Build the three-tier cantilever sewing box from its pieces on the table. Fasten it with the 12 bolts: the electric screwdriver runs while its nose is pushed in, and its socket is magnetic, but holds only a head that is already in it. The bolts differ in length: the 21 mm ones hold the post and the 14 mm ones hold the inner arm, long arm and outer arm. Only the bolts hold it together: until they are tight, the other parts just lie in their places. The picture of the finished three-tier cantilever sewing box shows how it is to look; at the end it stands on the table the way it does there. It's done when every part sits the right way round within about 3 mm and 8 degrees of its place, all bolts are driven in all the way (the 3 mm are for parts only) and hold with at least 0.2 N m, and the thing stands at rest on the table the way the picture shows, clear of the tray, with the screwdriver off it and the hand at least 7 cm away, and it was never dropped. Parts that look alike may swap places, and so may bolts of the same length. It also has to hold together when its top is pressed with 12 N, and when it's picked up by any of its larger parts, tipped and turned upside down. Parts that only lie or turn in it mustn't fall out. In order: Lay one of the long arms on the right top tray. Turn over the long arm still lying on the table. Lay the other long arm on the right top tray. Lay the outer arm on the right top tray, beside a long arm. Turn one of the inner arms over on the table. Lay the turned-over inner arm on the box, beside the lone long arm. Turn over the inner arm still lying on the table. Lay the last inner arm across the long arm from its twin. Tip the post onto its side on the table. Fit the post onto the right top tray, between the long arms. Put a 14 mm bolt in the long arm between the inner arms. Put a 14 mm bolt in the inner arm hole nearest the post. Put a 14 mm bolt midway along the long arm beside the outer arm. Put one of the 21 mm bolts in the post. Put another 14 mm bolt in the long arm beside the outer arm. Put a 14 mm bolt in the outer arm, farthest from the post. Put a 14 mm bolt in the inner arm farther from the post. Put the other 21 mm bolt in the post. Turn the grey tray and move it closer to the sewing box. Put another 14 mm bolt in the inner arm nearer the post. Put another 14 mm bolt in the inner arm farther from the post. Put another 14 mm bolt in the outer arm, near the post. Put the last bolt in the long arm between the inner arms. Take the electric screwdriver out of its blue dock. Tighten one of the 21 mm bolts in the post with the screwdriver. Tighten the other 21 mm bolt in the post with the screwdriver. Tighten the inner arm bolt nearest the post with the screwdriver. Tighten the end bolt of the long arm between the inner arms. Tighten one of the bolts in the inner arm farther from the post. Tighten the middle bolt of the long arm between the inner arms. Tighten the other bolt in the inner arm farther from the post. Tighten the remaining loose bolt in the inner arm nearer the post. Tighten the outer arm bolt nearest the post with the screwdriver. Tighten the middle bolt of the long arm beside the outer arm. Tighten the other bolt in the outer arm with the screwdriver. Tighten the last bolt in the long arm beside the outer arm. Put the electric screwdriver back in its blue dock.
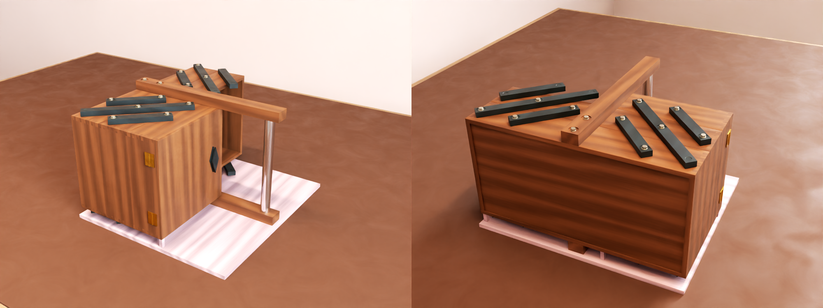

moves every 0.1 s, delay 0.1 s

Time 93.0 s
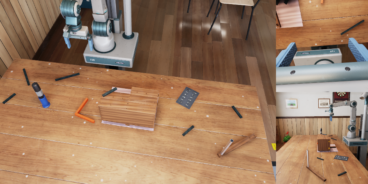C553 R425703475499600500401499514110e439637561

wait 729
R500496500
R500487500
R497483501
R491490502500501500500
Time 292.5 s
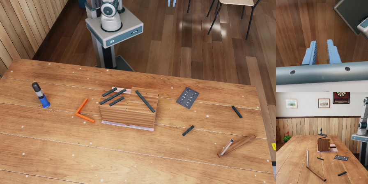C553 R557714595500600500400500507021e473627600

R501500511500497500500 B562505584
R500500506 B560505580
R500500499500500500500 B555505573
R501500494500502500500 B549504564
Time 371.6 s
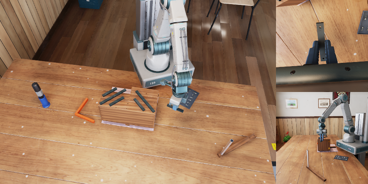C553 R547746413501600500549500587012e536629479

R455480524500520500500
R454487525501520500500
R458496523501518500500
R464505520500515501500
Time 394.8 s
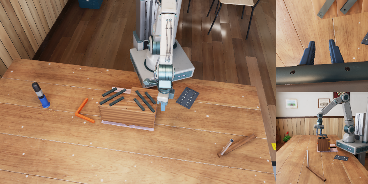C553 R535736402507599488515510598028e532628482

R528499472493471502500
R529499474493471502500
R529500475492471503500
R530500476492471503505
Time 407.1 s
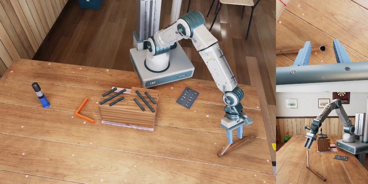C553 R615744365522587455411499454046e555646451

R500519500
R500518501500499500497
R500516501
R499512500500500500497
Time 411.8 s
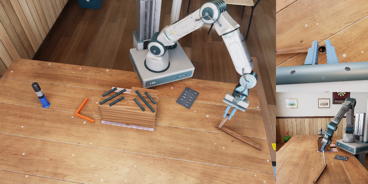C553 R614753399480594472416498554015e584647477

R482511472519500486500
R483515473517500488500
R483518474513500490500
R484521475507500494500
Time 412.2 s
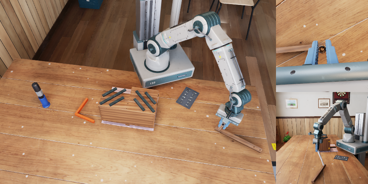C553 R607757388496600496416499554015e573650458

R484525475
R485529476
R486531478
R488534480500500500500
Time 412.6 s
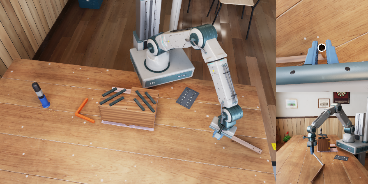C553 R601767378500600501416499554014e570658446

R489535482
R490535485
R491534488
R493529492
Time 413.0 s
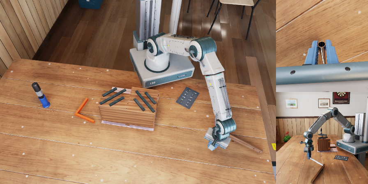C553 R597781371500600501416499554015e570667437

R496523495
R497518497
R498516497
R498514498
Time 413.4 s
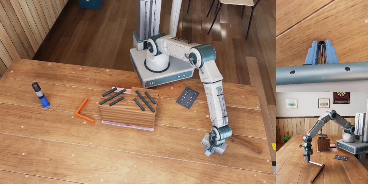C553 R595790369500600501416499554014e570674433

R499511498
R499507499
hold
hold
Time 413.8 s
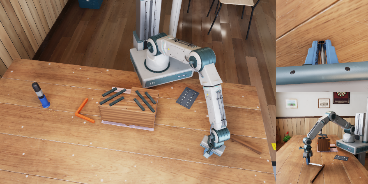C553 R595794368500600501416499554014e571677431

hold
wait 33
R500500500500500500523
hold
hold
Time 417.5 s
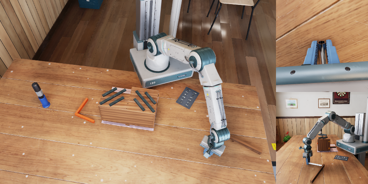C553 R595794368500600501416499554033e571677431

hold
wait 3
R500492500
R500482501
R502477502499495499500
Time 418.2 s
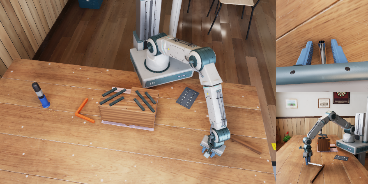C553 R595791368500600501416499554037e570675432

R504479505499488499500
R509482508498481498500
R514484512498476497500
R517486515497473497500
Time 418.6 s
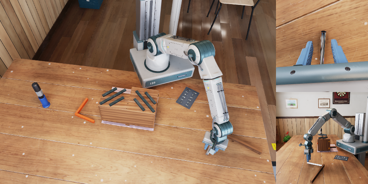C553 R597784371502600499407502537037e569670434

R519489517497471498500
R520491518496471498500
R521493519496471498500
R520495518496472498500
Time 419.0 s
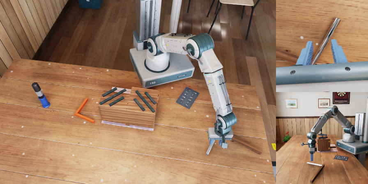C553 R605779378507600495400507498037e567664438

R521497519496472498500
R521498519495472498500
R521499519494471499500
R521501518494472499500
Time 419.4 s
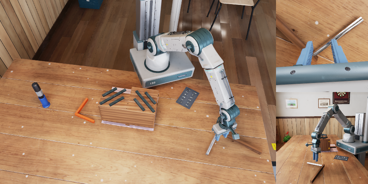C553 R613778386512599492409507459037e565660441

R521502518494473499500
R518503516494475499500
R516504515495477500500
R513506513496481500500
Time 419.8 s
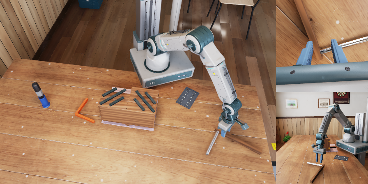C553 R621779393516598489431503428037e566659442

R512507511496485500500
R508508508497490500500
R506510506
R503508503
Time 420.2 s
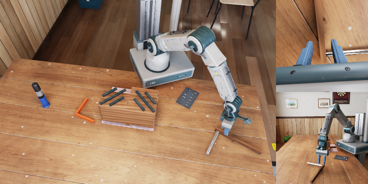C553 R625782397518598488446499416037e568660442

R501504501500500500500
hold
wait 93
R499501500
R499507499500500499500
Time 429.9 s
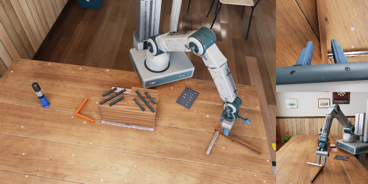C553 R626784397518598488446499416037e569661442

R498513497500500499492
R498517498
R499517499
R500515501
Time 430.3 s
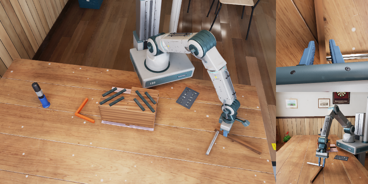C553 R625788397519597488446500416029e569663440

R500512500
R500507500
hold
hold
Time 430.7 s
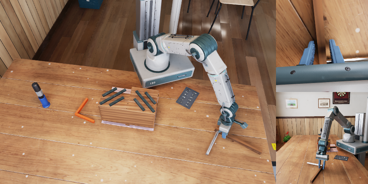C553 R625793397519597488446500416029e571666438

R500499500500500500470
hold
hold
hold
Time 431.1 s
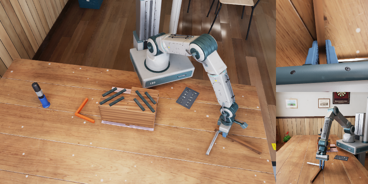C553 R625793397519597488446500416014e571666438

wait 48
R500493500
R500482500
R500467500501501499500
R498456502502502498500e477476509
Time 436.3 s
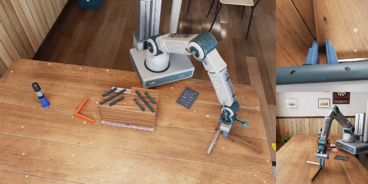C553 R625789397519597488446500416014e570665439

R495448503504504496500
R492444506507506493500
R489443509509507491500
R484444512509507490500
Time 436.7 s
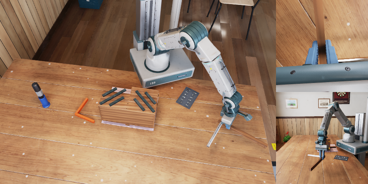C553 R623768398524597493441509420014e559654443

R480446515509508489500
R476449517509508489500
R472452519509508489500
R470454520508508489500
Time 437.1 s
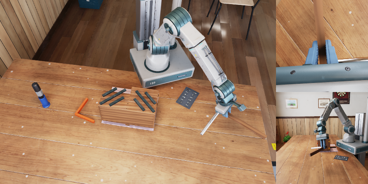C553 R615746404538593501435527429014e541643451

R467456522508508488500
R465458523508508488500
R462460524507508488500
R461463524507508488500
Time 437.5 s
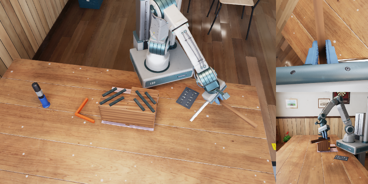C553 R601729413552585506433545440014e526633467

R459466525506508487500
R457469525506508487500
R456472526505508487500
R456475526505508487500
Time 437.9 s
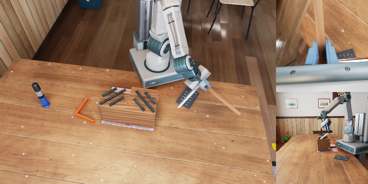C553 R585715423566575506436560452014e527626491

R455477525504508486500
R454478526504508486500
R453481527503508486500
R452485528503508486500
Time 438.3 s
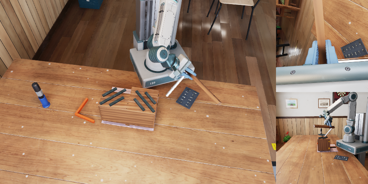C553 R564705435580559500445575464014e540625506

R450488528503508486500
R449490528502508486500
R449494528501508486500
R449498528501507486500
